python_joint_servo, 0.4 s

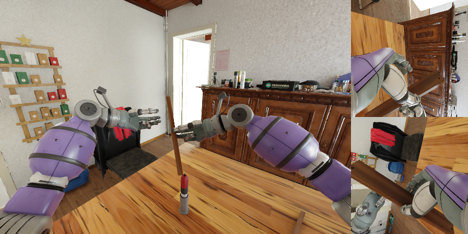R joints 99 39 -53 81 99 -56 93, 642 -57 399, -1 100 -10, 76 -6 -65, 30, tips 15 23 124, 23 68 125, 6 68 125, -10 43 56. L joints 92 11 -15 65 73 -73 89, 690 13 448, 1 -99 11, -76 6 65, 61, tips 15 -9 125, 24 -84 125, 6 -84 125, -10 -40 66. Torso joints 428. Base. Head -6 17. Camera 181 -9 596, 95 -10 -29, -10 -99 0
right.servo_j([1.735, 0.686, -0.930, 1.414, 1.726, -0.985, 1.620])
right.gripper.move(0.030)
right.move_thumb(0.015, 0.023, 0.124)
right.move_index(0.023, 0.068, 0.125)
right.move_middle(0.006, 0.068, 0.125)
right.move_ring(-0.010, 0.043, 0.056)
left.servo_j([1.604, 0.200, -0.270, 1.142, 1.278, -1.271, 1.547])
left.gripper.move(0.061)
left.move_thumb(0.015, -0.009, 0.125)
left.move_index(0.024, -0.084, 0.125)
left.move_middle(0.006, -0.084, 0.125)
left.move_ring(-0.010, -0.040, 0.066)
torso.move(0.428)
base.move(0.000, 0.000, 0.000)
head.move(-0.101, 0.294)

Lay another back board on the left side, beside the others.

right.gripper.move(0.015)
right.move_thumb(0.018, 0.060, 0.110)
right.move_index(0.022, 0.050, 0.120)
right.move_middle(0.005, 0.048, 0.116)
left.servo_j([1.624, 0.201, -0.338, 1.137, 1.299, -1.229, 1.588])
left.move_thumb(0.015, -0.009, 0.124)
left.move_middle(0.006, -0.085, 0.125)
